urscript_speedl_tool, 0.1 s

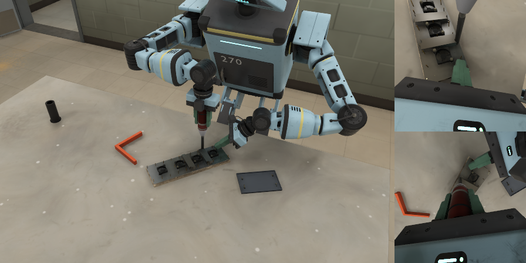R 17 762 977, 0 100 -1, 92 0 -40, 36. L 80 892 988, -74 67 4, 7 1 100, 0. Base. Camera 921, 0 64 77, 100 0 0

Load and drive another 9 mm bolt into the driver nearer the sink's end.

speedl(in_tool([-0.002, -0.008, 0.012, 0.00, 0.00, 0.00]), a=5) # right
rq_move(193) # right
speedl(in_tool([0.000, 0.000, 0.000, 0.00, 0.00, 0.00]), a=5) # left
rq_move(255) # left
set_base([0.000, 0.000, 0.00])
